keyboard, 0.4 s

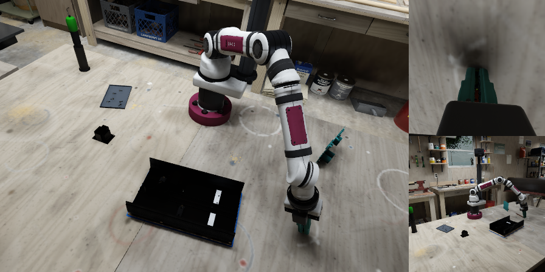R 329 654 301, 35 94 -7, -82 34 47, 4. Camera 1432, 6 72 69, 100 -8 0

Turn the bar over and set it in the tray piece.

> d2 r23 w3 k2 q2 j3 x4
